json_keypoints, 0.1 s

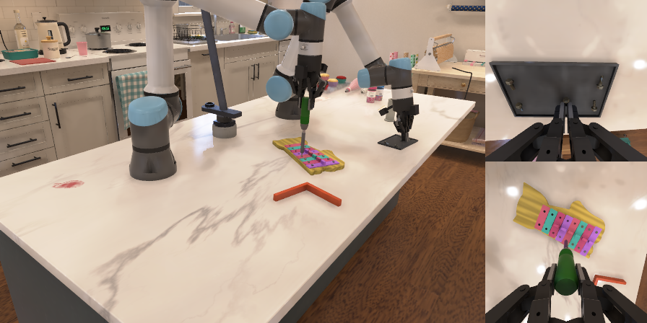R 391 -41 213, 0 0 -100, 100 -7 0, 29. L 607 383 30, 24 -3 -97, 14 99 0, 3. Camera 979 -1115 516, -57 72 -39, 78 62 1
{"right": {"points": [391.1, -40.2, 333.2, 366.5, -38.9, 213.3, 415.2, -42.2, 213.1]}, "left": {"points": [578.4, 386.4, 146.6, 608.9, 393.9, 30.2, 605.7, 371.4, 30.1]}}

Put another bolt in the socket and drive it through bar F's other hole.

{"right": {"points": [391.0, -40.3, 333.4, 380.8, -39.8, 213.5, 400.8, -41.2, 213.4]}, "left": {"points": [578.3, 386.5, 146.6, 608.6, 392.6, 30.2, 605.9, 372.8, 30.1]}}
